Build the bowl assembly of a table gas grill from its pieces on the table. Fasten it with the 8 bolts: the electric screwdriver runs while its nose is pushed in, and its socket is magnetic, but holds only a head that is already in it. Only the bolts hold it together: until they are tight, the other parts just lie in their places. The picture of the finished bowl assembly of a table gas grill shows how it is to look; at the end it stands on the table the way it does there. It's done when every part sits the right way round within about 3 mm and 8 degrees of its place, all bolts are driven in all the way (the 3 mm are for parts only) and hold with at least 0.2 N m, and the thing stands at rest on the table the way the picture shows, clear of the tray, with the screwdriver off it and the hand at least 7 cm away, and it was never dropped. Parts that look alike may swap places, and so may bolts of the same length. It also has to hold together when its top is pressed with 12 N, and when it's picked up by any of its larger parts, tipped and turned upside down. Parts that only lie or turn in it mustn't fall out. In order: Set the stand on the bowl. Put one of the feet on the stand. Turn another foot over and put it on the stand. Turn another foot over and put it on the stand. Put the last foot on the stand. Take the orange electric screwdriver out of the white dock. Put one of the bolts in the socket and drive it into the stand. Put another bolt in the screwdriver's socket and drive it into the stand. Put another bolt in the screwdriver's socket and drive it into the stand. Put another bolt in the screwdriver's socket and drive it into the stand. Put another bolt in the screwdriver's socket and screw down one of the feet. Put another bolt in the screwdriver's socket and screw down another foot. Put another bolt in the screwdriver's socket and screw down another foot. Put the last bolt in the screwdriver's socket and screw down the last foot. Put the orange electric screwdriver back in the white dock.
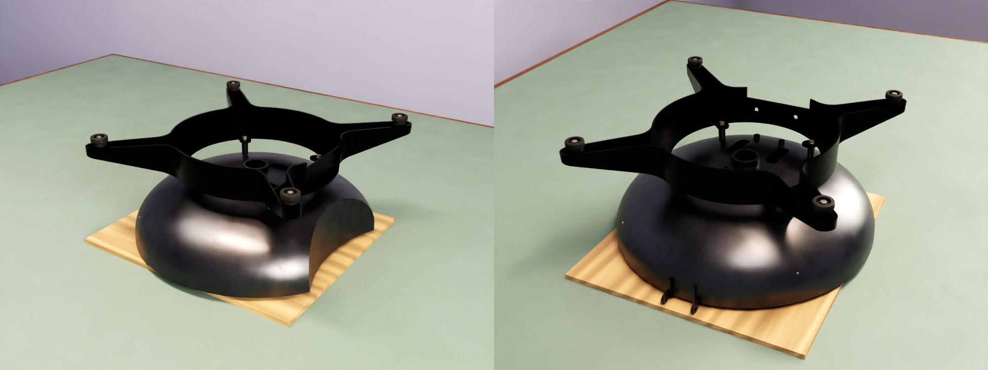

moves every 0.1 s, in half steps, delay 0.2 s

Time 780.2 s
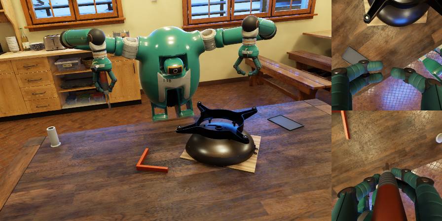C524 R421585514500600500402500522018t500482646i512516646m488518646e372532568 L591586529500600501414499551013t500515629i512485631m488486630e633543588

R408502496500524500500
R406502497501524502500
R406502497501524502500
R406500497498526501500
R407500494498526501500
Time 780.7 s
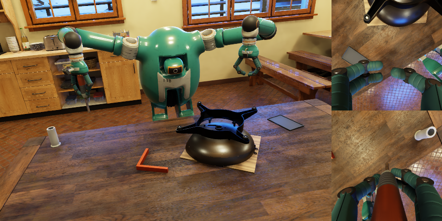C524 R395586512499600500410499544018t500482646i512516646m488518646e369528581 L591586529500600501414499551013t500515629i512485631m488486630e633543588

R404500493501524502500
R406502493501524502500
R404502493499526503500
R403502494498526501500
R404504493500524500500
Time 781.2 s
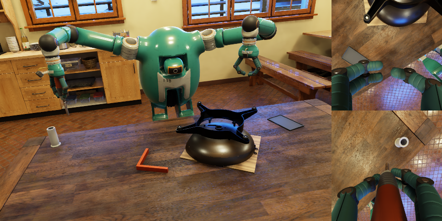C524 R369587510499600500423499564018t500482646i512516646m488518646e368527585 L590586529500600501414499551013t500515629i512485631m488486630e633543588

R415512493501522502500
R440528495501516502500
R465536496499508503500
R486530498499504503500t500519491
R497522499
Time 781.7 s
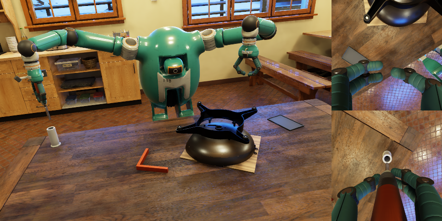C524 R348591509499600500436499577018t500482646i512516646m488518646e368530581 L590586529500600501414499551013t500515629i512485631m488486630e633543588

R502510499
Rt500520491
hold
hold
hold
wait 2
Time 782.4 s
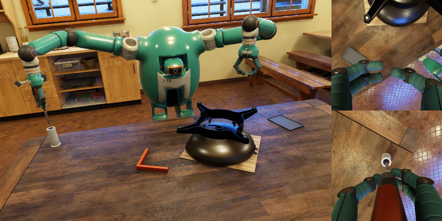C524 R347595509498600500437499578018t500482646i512516646m488518646e368531580 L590586529500600501414499551013t500515629i512485631m488486630e633543588

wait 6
R502506499
R503516501
R503530501
R503542501
R502552499
R500556500
R500556500
